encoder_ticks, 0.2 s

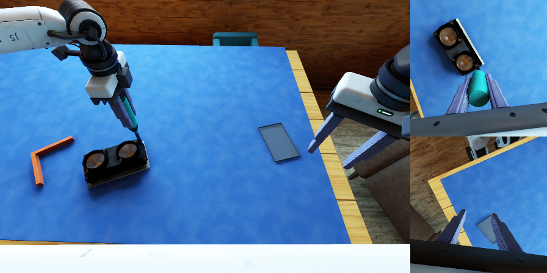R joints 70 64 -60 130 -89 105 -84, 340 -261 245, 0 0 -100, 53 85 0, 60. L joints 94 40 -104 91 -87 79 139, 501 215 169, -1 0 -100, 100 -2 -1, 33. Torso joints 408. Base. Head 0 56. Camera 141 0 604, 56 0 -83, 0 -100 0
2842,2776,1364,3528,1034,3240,1089,60,3119,2506,865,3087,1056,2943,3627,33,408,0,0,2048,2047,2685

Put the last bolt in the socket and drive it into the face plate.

2842,2776,1364,3528,1034,3240,1089,60,3118,2507,865,3087,1057,2943,3626,0,408,0,0,2048,2047,2684
